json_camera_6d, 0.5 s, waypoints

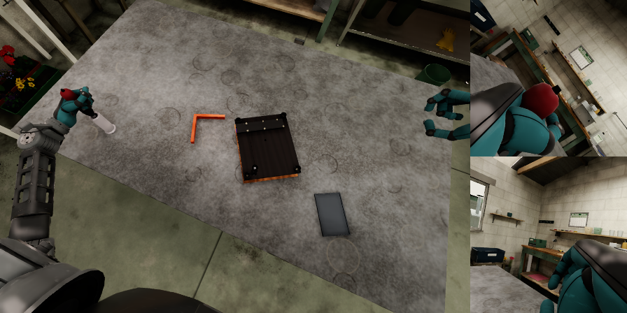R 427 -93 449, -58 -12 81, -10 -97 -21, 7, tips 18 31 107, 18 63 108, 6 43 74, -10 40 66. L -465 -204 656, 93 -34 11, 36 87 -33, 0, tips 35 -64 102, 20 -38 68, 6 -36 68, -9 -34 62. Base. Camera 737, 0 -36 -93
{"right": {"position": [0.427, -0.093, 0.449], "rotation": [-0.809, 0.205, -0.550, -0.100, -0.972, -0.214], "gripper": 0.007, "thumb": [0.018, 0.031, 0.107], "index": [0.018, 0.063, 0.108], "middle": [0.006, 0.043, 0.074], "ring": [-0.010, 0.040, 0.066]}, "left": {"position": [-0.465, -0.204, 0.656], "rotation": [-0.012, -0.345, -0.939, 0.362, 0.874, -0.326], "gripper": 0.000, "thumb": [0.035, -0.064, 0.102], "index": [0.020, -0.038, 0.068], "middle": [0.006, -0.036, 0.068], "ring": [-0.009, -0.034, 0.062]}, "base": [0.000, 0.000, 0.000]}

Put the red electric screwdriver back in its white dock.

{"right": {"position": [0.427, -0.094, 0.450], "rotation": [-0.809, 0.205, -0.551, -0.100, -0.972, -0.215], "gripper": 0.007, "thumb": [0.018, 0.031, 0.108], "index": [0.018, 0.063, 0.108], "middle": [0.006, 0.043, 0.075], "ring": [-0.010, 0.040, 0.066]}, "left": {"position": [-0.466, -0.203, 0.662], "rotation": [-0.003, -0.348, -0.938, 0.361, 0.874, -0.325], "gripper": 0.000, "thumb": [0.034, -0.066, 0.101], "index": [0.021, -0.046, 0.056], "middle": [0.006, -0.043, 0.058], "ring": [-0.010, -0.042, 0.055]}, "base": [0.000, 0.000, 0.000]}
